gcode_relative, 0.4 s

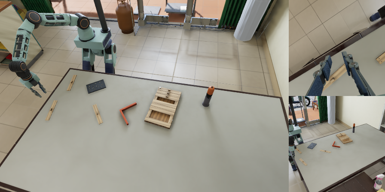R 634 -136 92, -3 -8 -100, -95 32 1, 34. Base. Camera 1204 861 1025, -57 -19 -80, -22 97 -8

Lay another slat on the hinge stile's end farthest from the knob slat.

G91 G1 X56.7 Y63.4 Z-6.4 A2.7 B-0.9 C20.9 S34.0
